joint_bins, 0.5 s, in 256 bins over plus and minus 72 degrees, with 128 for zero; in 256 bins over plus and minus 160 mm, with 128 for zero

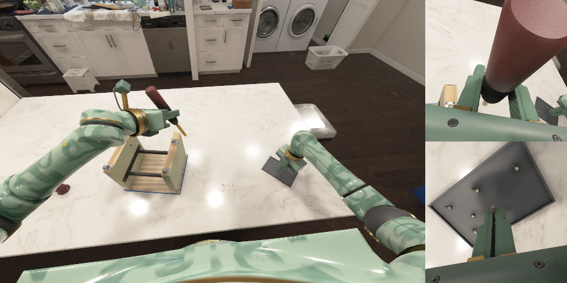R joints 16 37 -21 87 72 -105 116, 410 -364 42, 0 0 -100, -93 -38 -1, 2. L joints 42 41 -47 128 48 -70 70, 498 86 349, 72 -51 -47, -43 -86 26, 29. Torso joints 411. Base. Camera 117 -8 680, 60 -6 -79, -11 -99 0

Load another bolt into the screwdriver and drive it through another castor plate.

123 130 126 146 125 150 77 0 123 110 122 118 112 135 126 0 128 128 128 128
